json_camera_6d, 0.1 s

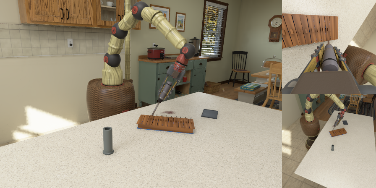R 130 3 1146, -43 84 34, -88 -47 4, 32. Base. Camera 474, 2 -96 -27
{"arm": {"position": [0.130, 0.003, 1.146], "rotation": [-0.191, 0.280, -0.941, -0.881, -0.472, 0.038], "gripper": 0.032}, "base": [0.000, 0.000, 0.000]}

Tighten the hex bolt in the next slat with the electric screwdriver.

{"arm": {"position": [0.128, -0.007, 1.144], "rotation": [-0.190, 0.278, -0.942, -0.906, -0.420, 0.058], "gripper": 0.000}, "base": [0.000, 0.000, 0.000]}
